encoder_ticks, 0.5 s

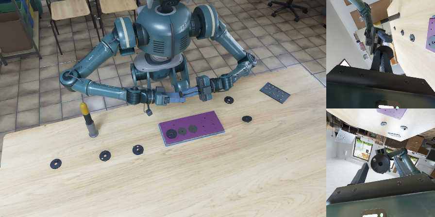R joints 56 62 -70 124 -45 24 -96, 391 -46 221, 16 97 -19, -86 4 -50, 72. L joints 39 41 -50 117 117 -37 3, 386 -22 230, 2 -100 -7, 51 7 -85, 7. Torso joints 337. Base. Camera 1074 -352 1031, -61 20 -77, 31 95 1
2687,2757,1251,3457,1535,2325,956,72,2489,2518,1485,3381,3379,1625,2083,7,337,0,0,2048

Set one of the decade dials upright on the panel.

2715,2882,1273,3497,1533,2419,1025,72,2532,2600,1497,3378,3350,1512,2047,0,337,0,0,2048
